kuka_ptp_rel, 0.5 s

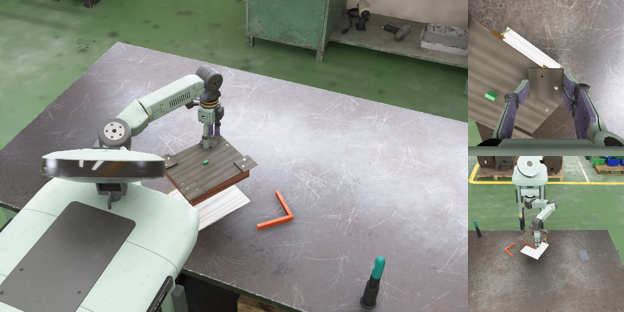R joints -49 113 90 79 67 97 -124, 785 76 205, -4 1 -100, 100 5 -4, 58. Torso joints 614. Base. Camera -470 -560 1448, 67 29 -69, 39 -92 -1

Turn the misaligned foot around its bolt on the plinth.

PTP_REL {A1 0.04, A2 -0.59, A3 -0.49, A4 -0.06, A5 1.12, A6 0.47, A7 8.24}
GRIP(44.9)
